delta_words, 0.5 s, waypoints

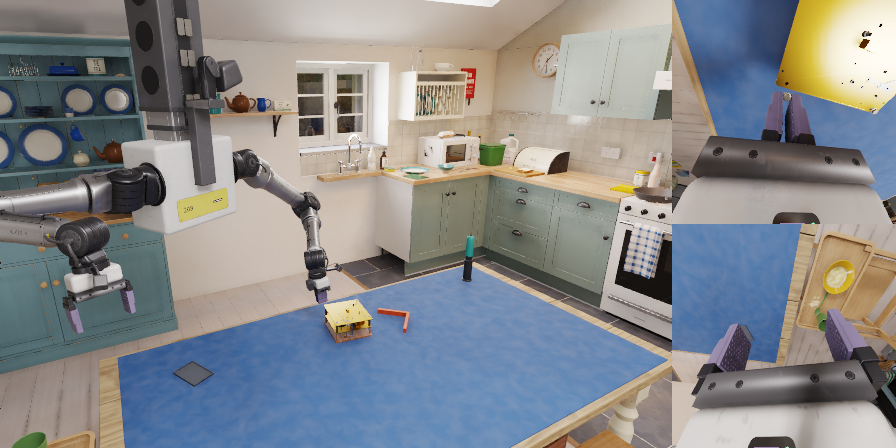R -493 459 795, 13 98 -12, -67 0 -74, 94. L -63 796 1499, 13 99 6, 44 0 -90, 8. Base. Camera 912, 0 31 95, 100 1 0

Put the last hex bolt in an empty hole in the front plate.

R right 0 L down 7 near 2 tipaway 0 close 8 B500500500
